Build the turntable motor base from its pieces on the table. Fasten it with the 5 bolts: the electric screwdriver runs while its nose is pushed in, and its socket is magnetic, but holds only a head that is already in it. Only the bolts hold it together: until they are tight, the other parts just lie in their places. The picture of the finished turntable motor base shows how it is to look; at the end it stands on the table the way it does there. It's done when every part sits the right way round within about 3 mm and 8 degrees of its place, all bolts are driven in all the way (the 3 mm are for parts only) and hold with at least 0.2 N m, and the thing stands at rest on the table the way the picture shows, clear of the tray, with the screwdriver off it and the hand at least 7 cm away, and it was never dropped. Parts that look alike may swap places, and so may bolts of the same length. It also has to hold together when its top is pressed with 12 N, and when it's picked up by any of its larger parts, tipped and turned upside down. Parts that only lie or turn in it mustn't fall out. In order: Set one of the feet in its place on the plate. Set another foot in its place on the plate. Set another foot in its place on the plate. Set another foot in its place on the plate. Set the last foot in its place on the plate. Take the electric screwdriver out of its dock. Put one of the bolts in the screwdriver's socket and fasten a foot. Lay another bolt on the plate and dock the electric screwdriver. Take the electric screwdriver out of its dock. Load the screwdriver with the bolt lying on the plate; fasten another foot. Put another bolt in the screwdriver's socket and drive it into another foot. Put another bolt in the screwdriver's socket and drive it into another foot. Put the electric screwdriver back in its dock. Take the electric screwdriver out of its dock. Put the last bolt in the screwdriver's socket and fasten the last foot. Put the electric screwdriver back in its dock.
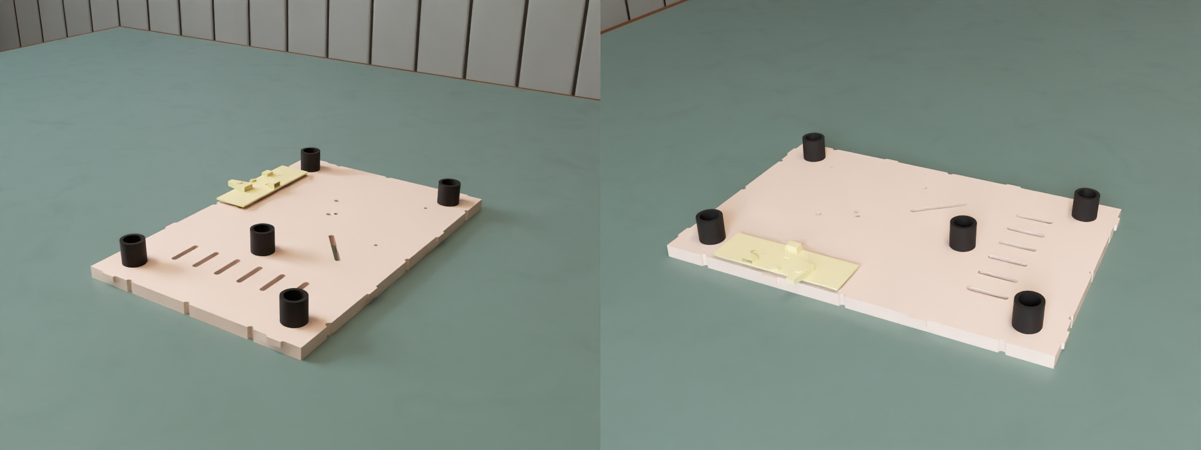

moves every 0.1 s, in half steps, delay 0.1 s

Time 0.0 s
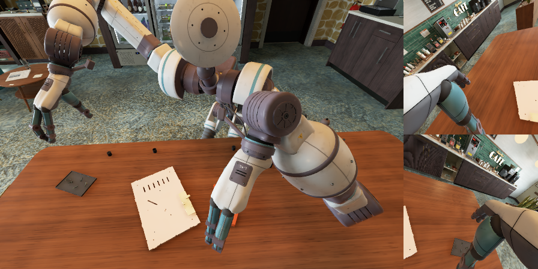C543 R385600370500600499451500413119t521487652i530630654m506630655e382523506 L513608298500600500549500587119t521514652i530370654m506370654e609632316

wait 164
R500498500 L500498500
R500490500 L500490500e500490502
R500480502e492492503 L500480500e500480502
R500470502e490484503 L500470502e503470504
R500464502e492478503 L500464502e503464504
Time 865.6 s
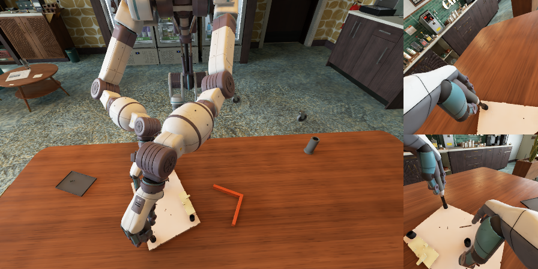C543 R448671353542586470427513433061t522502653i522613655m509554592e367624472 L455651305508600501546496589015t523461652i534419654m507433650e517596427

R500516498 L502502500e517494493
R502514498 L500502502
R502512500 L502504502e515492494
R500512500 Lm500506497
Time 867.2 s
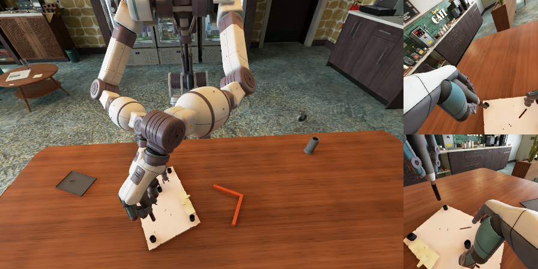C543 R447664352541586470426513434061t521502653i521613654m509554592e366623471 L459627316508600498567496574014t523461652i535419655m508434650e540592424

R445448510515522508500t500509500i501490499 L516444556504538499500
R429466510520530511500t500510497i501489493e495486479 L518444554504538501500
R427474511520532511500t501510491i502489487 L518442554504536501500
R425480511520532513500t502511483i502491483 L520444554506534499500
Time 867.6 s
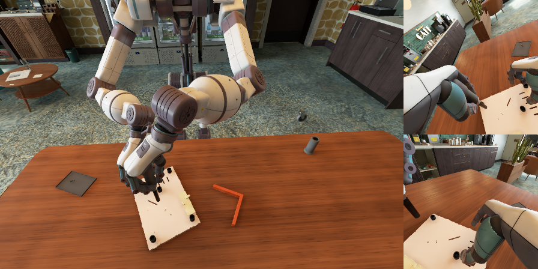C543 R434655354531591473414515450041t522515650i523598647m509554592e364620467 L463615327508600497584495555014t523461652i535419655m508434650e549591425

R425484511522532513500t502509483i502492488e501486478 L518446552504534499500
R425482509522532513500t501507489i502491494 L514452542504530501500
R423484509522532513500t500507496i501490499 L511462535504524501500
R425486511520532513500t500509499i501490500 L507476523504516499500
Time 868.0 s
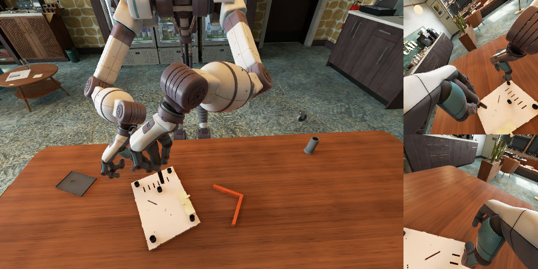C543 R420651356521596479406514469026t524525634i525588635m509554592e364618465 L466606335507600496592495538014t523461652i535419655m508434650e554589425

R426484509520532513500t500509500i500495500e496478472 L504482516504510499500
R434488508518530512500i501495500e454430450 L503490508502506500500
R438492507516528510500t500506500i500496500e422382435
R432494508515530508500t500498499i500499499e416364435
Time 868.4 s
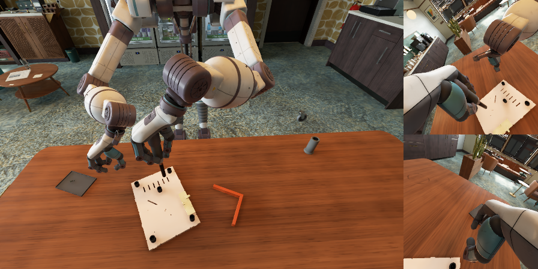C543 R405649359509599488401508493011t524535634i526579636m509554592e356605455 L467604338508600496595494531014t523461652i535419655m508434650e555588424

R427496511515532506500t501499499i501496499m500500499e436376447
R423500511515536506500t501503498i501493497m500500496e452396459 Li496523492
R425502511513538504500t501507497i502490496e465416471
R426504509510538503500t500507497i501493497m500500496e475434479
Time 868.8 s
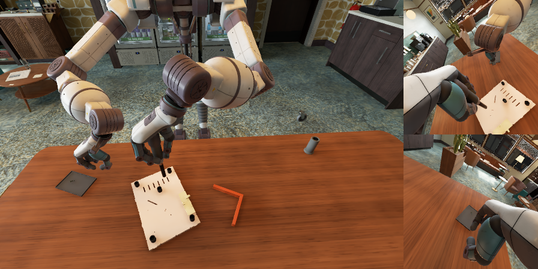C543 R390649361503600495402504518005t525538632i527572633m509554589e345584447 L467604338508600497595494531014t523461652i535419655m508434650e555588424

R430508508508538503500t500506498i500497499m500500496e482452488 Lt504466486
R431516510508538501500t499499503i498508504m500500503e487466492
R435520511506538501500m499502504e490480497
R437520511504538501500
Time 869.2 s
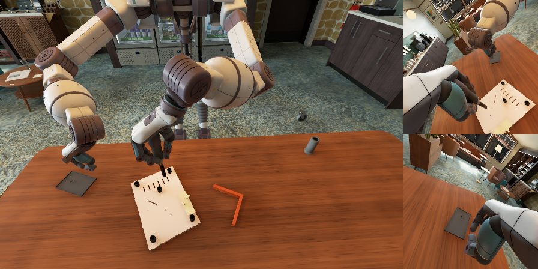C543 R377651363502600499410502543004t524540633i527575635m509554590e342576446 L467604338508600497595494531014t523461652i535419655m508434650e555588424

R439522511502538500500t500499501m500500503
R439524511500538500500m500499502
R439526509500538500500
R441526509500538500500
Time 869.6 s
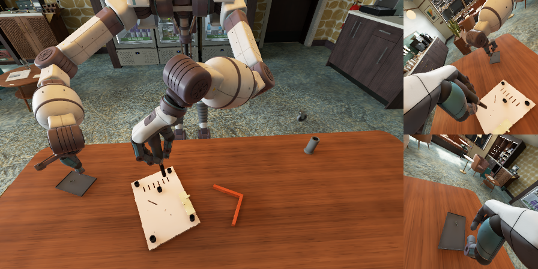C543 R366655365502600500422501563006t524539633i526577636m508554592e341578448 L467603338508600497595494531014t523461652i535419655m508434650e555588424

R443528508500538500500e499506504
R451534507500532502500
R468546505500520502500
R486552504500508500500
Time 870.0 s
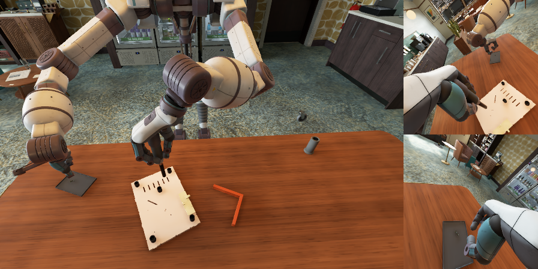C543 R355663367501600500441501581006t524539633i526577636m508554593e341580449 L467603338508600497595494531014t523461652i535419655m508434650e555588424

R496542501
R498524500
R500512500
Lt505466486
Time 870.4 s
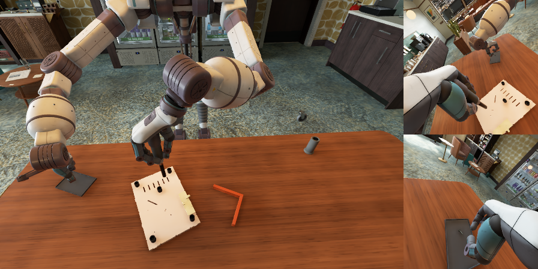C543 R354669367502600500441501581006t524539633i526577636m508554593e343583449 L467603338508600497595494531014t523461652i535419655m508434650e555588424

hold
hold
Li495524492
hold
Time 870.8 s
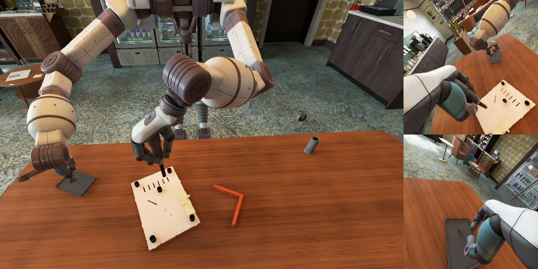C543 R354670367502600500441501581006t524539633i526577636m508554593e343583449 L467604338508600497595494531014t523461652i535419655m508435650e555588424

Li496524492
Lm500507497
hold
Lt503465486
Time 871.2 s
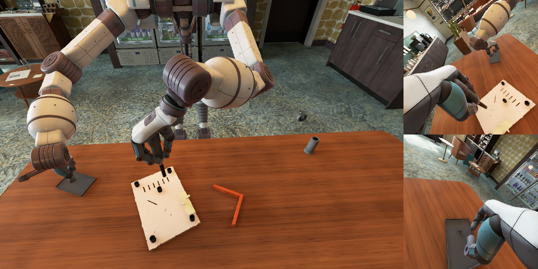C543 R354670367502600500441501581006t524539633i526577636m508554593e343583449 L467604338508600497595494531014t524461652i535419655m508435650e555588424

Lm500507496
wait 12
Lt502466486
hold
hold
hold
hold
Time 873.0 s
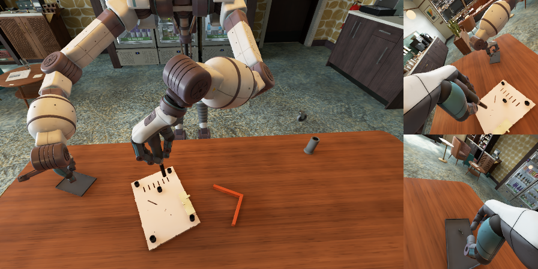C543 R354670367502600500441501581006t524539633i526577636m508554593e343583449 L467604338508600497595494531014t524461653i535419655m508435651e555588424

hold
hold
hold
hold
hold
hold
hold
hold
hold
hold
hold
hold
hold
hold
Lt502466487
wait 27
L500488502
L500474502
L513462506500498500500
L539464517500494500500
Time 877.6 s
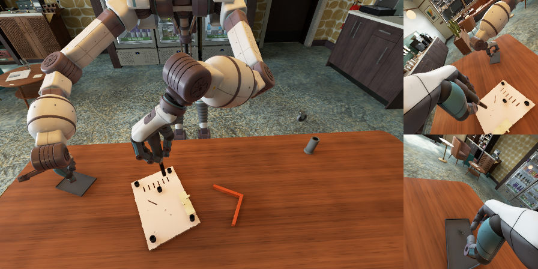C543 R354670367502600500441501581006t524539633i526577636m508554593e343583449 L467602338508600497595494531014t524461653i535419655m508435651e555588424

L567480531502492500500
R502498502 L588496538502490502500
L595504541500488502500
L597508540500488500500
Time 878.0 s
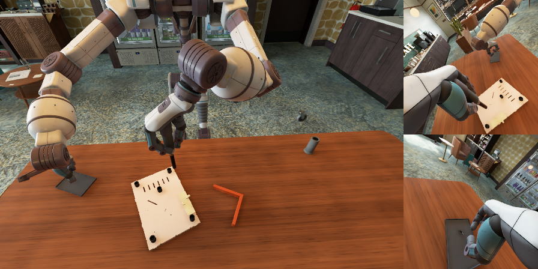C543 R354670367502600500441501581006t524539633i526577636m508554593e343583449 L478597343508600497593494536014t524461653i535419655m508435651e565589428

L593510541502488500500
L593510541502488500500
L595510541502488500500
L597508540502488500500
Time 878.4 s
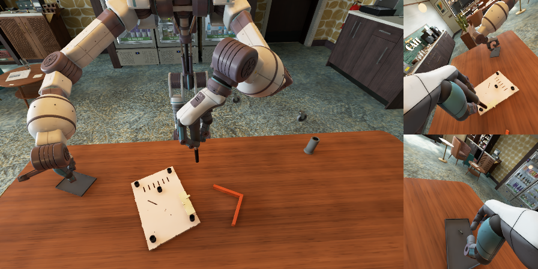C543 R354669367502600500441501581006t524539633i526577636m508554593e343583449 L497599351507600497590494544014t524461653i535419655m508435651e581594438

L597508540502486502500
L597510540502486502500
L595510541502488500500
L593508541502488500500
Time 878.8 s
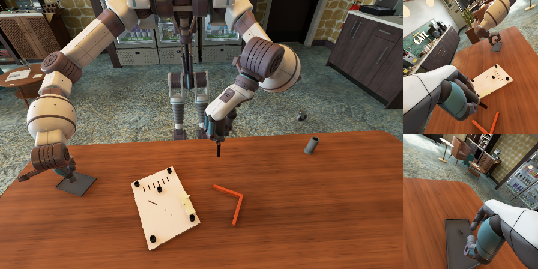C543 R354669367502600500441501581006t524539633i526577636m508554593e343583449 L517602359507600498585495552014t524461653i535419655m508435651e596596451

L593508541502488500500
L595508541500488500500
L595508541500488500500
L595510539502488500500
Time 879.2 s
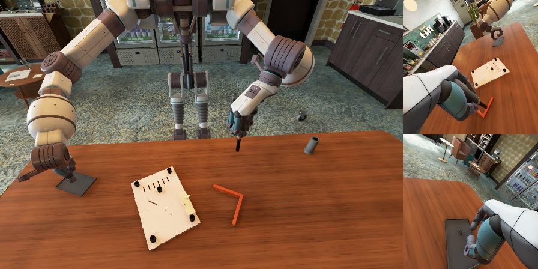C543 R354670367502600500441501581006t524539633i526577636m508554593e343583449 L539604368507600499580495560014t524461653i535419655m508435651e613595470

L595510539502488500500
L595510541502488500500
L595508543500488500500
L595508543500488500500
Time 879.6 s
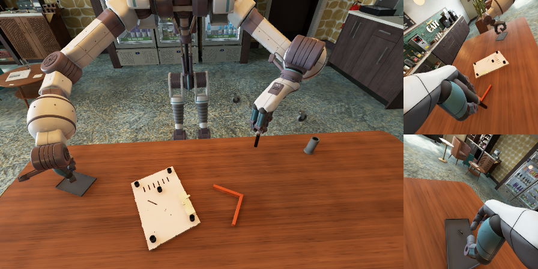C543 R354670367502600500441501581006t524539633i526577636m508554593e343583449 L556606374507600500575495566013t524461653i535419655m508435651e622592481

L595508541500488500500
L595508541502488500500
L593510543502488500500
L593510543502486500500
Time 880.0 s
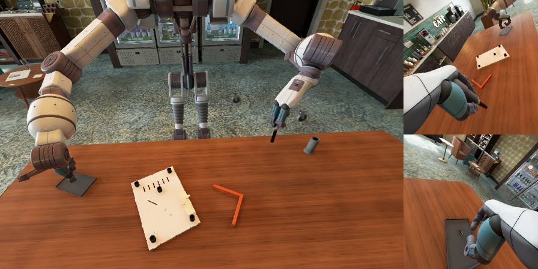C543 R354669367502600500441501581006t524539633i526577636m508554593e343583449 L575608383506600500569495572013t524461653i535419655m508435651e632586498

L593510543500486500500
L595508541500488500500
L595508541500488500500
L595508541502488500500e518462568
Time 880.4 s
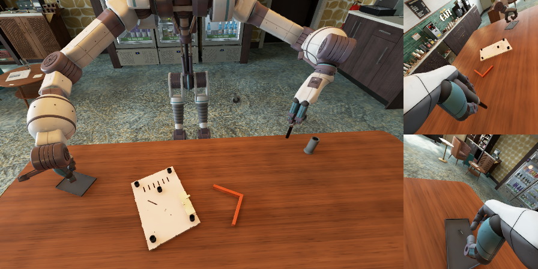C543 R354669367502600500441501581006t524539633i526577636m508554593e343583449 L597610392506600501562495579013t524461653i535419655m508435651e641573519

L593508541502488500500
L593510539502488500500
L593510539500488498500
L595510541500488498500
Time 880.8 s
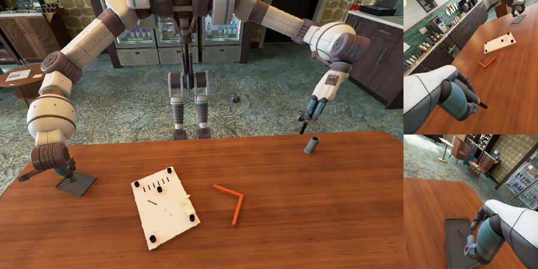C543 R354669367502600500441501581006t524539633i526577636m508554593e343583449 L613612399505600502556495583013t523461653i535419655m508435651e642570528

L595508541502488500500
L593508539502488500500
L580514533502488500500
L558526526
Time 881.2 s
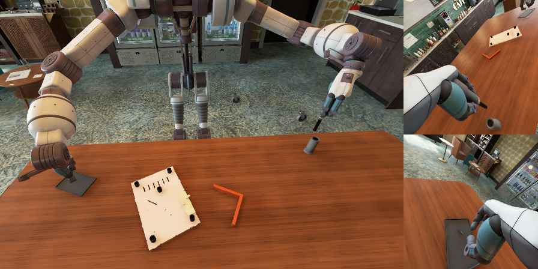C543 R354669367502600500441501581006t524539633i526577636m508554593e343583449 L635615407505600502548496588013t523461653i535419655m508435651e639576539

L534528513502496498500
L513526504
L502516500
L498508500
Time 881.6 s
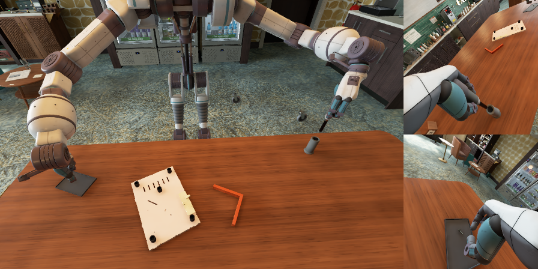C543 R354669367501600500441501581006t524539633i526577636m508554593e343583449 L641620410505600503545495589013t523461653i535419655m508435651e638578540

hold
hold
hold
hold
Li495525491
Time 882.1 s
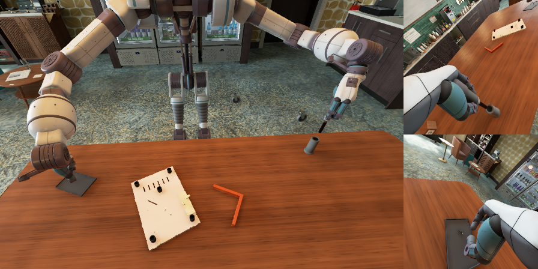C543 R354669367501600500441501581006t524539633i526577636m508554593e343583449 L641621410506600503545495589013t523461653i535419655m508435651e638578540

hold
hold
hold
hold
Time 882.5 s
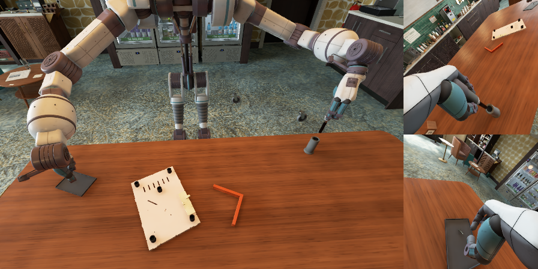C543 R354669367501600500441501581006t524539633i526577636m508554593e343583449 L641621410506600503545495589013t524461653i533418655m508435650e638578540

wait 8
L500500500498500502500t501467486
L500512500
L498526498t501467487
L498542498498500502500
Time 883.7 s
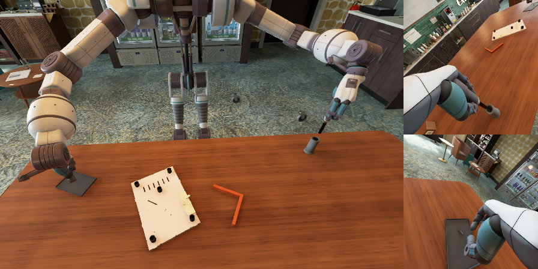C543 R354669367501600500441501581006t524539633i526577636m508554593e343583449 L641623410505600502545496589013t524461653i533419655m508435650e638579541

L498552498
L496560501
L498558500
L498556500
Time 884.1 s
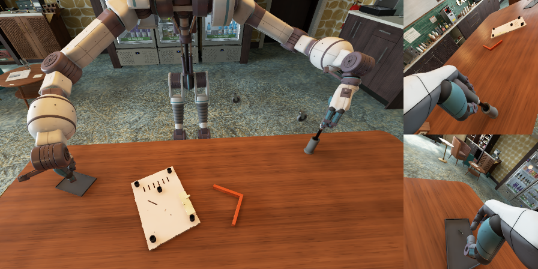C543 R354669367501600500441501581006t524539633i526577636m508554593e343583449 L640634410504600502545497589013t524461653i533418655m508435650e636584541

L498554500
L500554500
L500548500
L500538500
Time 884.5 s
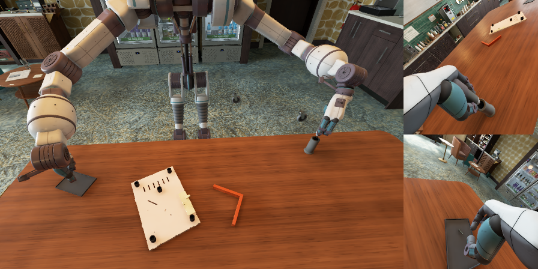C543 R354669367501600500441501581006t524539633i526577636m508554593e343583449 L640647410504600502545497589013t524461653i533418655m508435650e633589540

L500526500
L500512502
hold
hold
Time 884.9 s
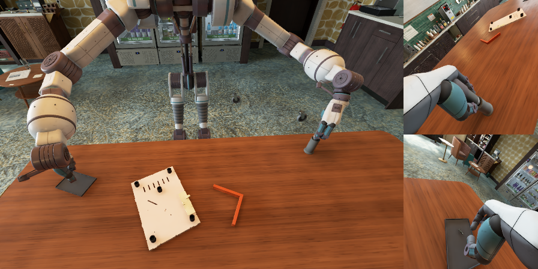C543 R354669367501600500441501581006t524539633i526577636m508554593e343583449 L641650410504600502545497589013t524461653i533418655m508435650e632591540

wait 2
Lt500467487
L500500500
L502504500
L502506500
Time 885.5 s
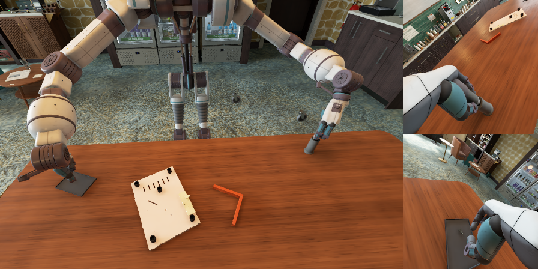C543 R354669367501600500441501581006t524539633i526577636m508554593e343583449 L641651410504600502545497589013t523461653i533419655m508435650e632591540

L502506500
L500506500
L500506500
L500506500
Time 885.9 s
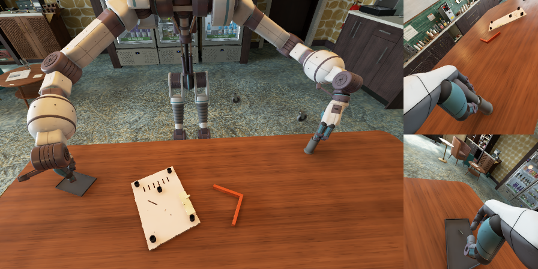C543 R354669367501600500441501581006t524539633i526577636m508554593e343583449 L641652410504600502545497589013t523461653i533419655m508435650e631592540

L500504500
L500504500i497525492
L500504500
L500506500
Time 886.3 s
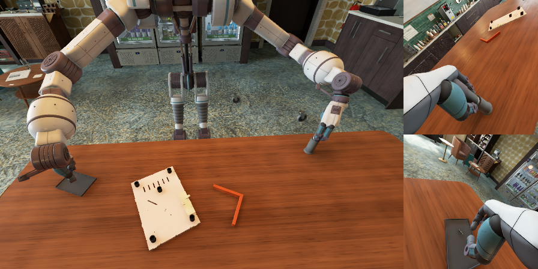C543 R354669367502600500441501581006t524539633i526577636m508554593e343583449 L641653410504600501545497589013t523461653i533419655m508435650e631592540

hold
L500498500
hold
Li497525491
hold
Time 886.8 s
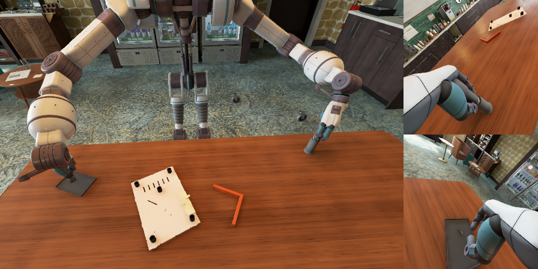C543 R354670367502600500441501581006t524539633i526577636m508554593e343583449 L641653410504600502545497589013t523461653i534419655m508435650e631592540

hold
Lt502467487
hold
hold
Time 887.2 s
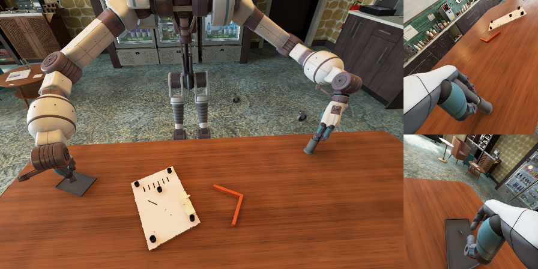C543 R354669367501600500441501581006t524539633i526577636m508554593e343583449 L641653410504600502545497589013t522461653i536420655m508435651e631592540

L500502500t501483495i497512497m500504498
Lt499500500i500501500m500501500
Lt500501500i500499500m500499500
hold
Lt500500499i500499500m500498500
hold
Lt500504500i499496500m500493501
Lt500508500i499493499m501482502
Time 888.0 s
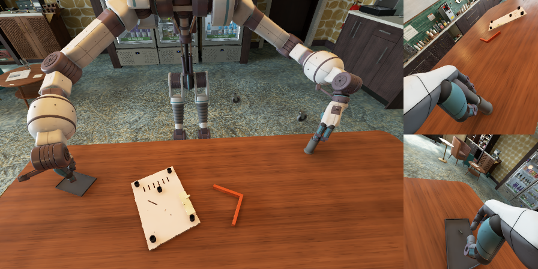C543 R354670367501600500441501581006t524539633i526577636m508554593e343583449 L641653410504600501545497589018t522464652i536417656m508433651e631592540

Lt500507500i498494498m501478503
L500500500t500503500i498499499m501483503
Li499502500m500496502
Lt500499501i499504501m500503501
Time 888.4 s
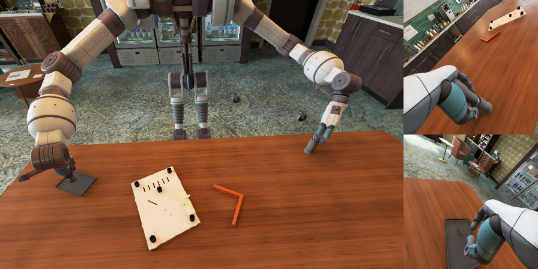C543 R354669367502600500441501581006t524539633i526577636m508554593e343583449 L641653410504600502545497589038t521470653i534411654m509412654e631592540

hold
hold
L498500500
L496500501504500497500
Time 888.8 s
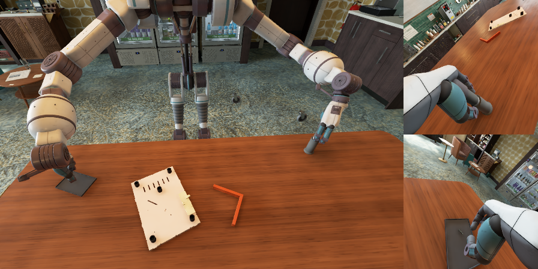C543 R354669367502600500441501581006t524539633i526577636m508554593e343583449 L641653410504600502545497589034t522469653i533415655m509415655e631592540

L492500501505500495500
L492498501505500493500
hold
hold
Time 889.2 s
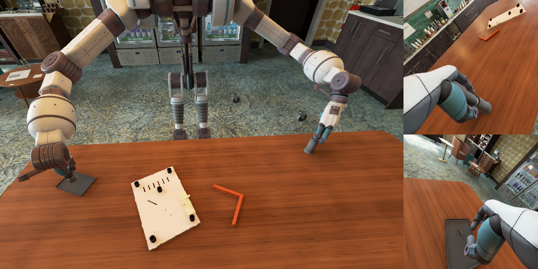C543 R354669367501600500441501581006t524539633i526577636m508554593e343583449 L640653410507600504545493589034t522469654i533415655m509415655e632591540

hold
hold
L500500500
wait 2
L500504500
L500506500
L500508500
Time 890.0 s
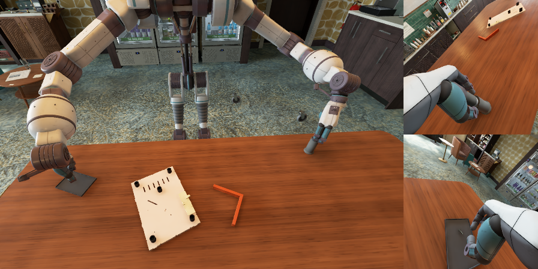C543 R354669367502600500441501581006t524539633i526577636m508554593e343583449 L640653410507600505545493589034t522469654i533415655m509415655e632590540

L500506500
L500506500
hold
L500498500
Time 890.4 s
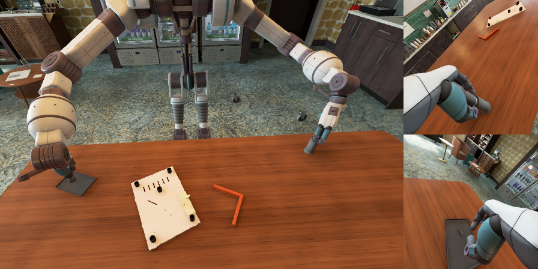C543 R354669367502600500441501581006t524539633i526577636m508554593e343583449 L640654410507600504545493589034t522469654i533415655m509415655e632591540

L500494500i500503500m500501500
Li500507500m500505500
hold
Lm500505500
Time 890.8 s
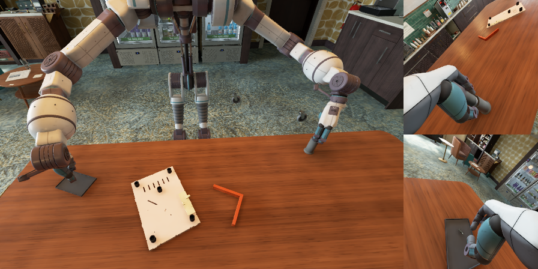C543 R354669367502600500441501581006t524539633i526577636m508554593e343583449 L639654410507600505545493589030t522469654i534419656m509419655e632591540

Li500501499m500505500
Lm500505500
Lt500498500i500503499m500501500
Lt501486497i499510498m500505497
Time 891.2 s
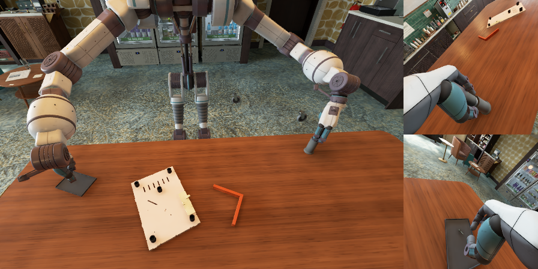C543 R354669367502600500441501581006t524539633i526577636m508554593e343583449 L639654410507600504545493589028t522469654i534419655m509422655e632591540

Lt502473492i498516496m499511495
Lt503465487i497521493m499517492
hold
Lt504467488i497522493m499517493
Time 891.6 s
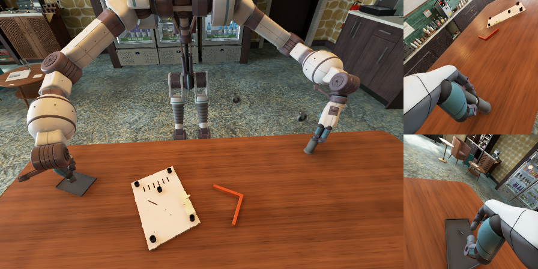C543 R354669367502600500441501581006t524539633i526577636m508554593e343583449 L639654410507600504545493589019t521462652i534421655m509424654e632591540

Lt504468488
hold
hold
Lt505467487i495521492
